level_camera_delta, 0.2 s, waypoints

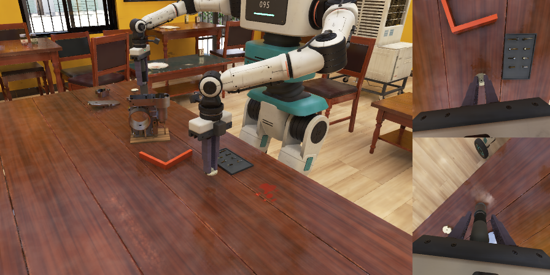R -311 444 1528, 0 100 1, -25 1 -97, 59. L 15 503 819, 0 100 0, 72 0 69, 16. Base. Camera 553, 0 44 90, 100 -1 0

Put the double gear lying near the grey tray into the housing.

R501500501500500500503 L500500500500500500491 B500500500
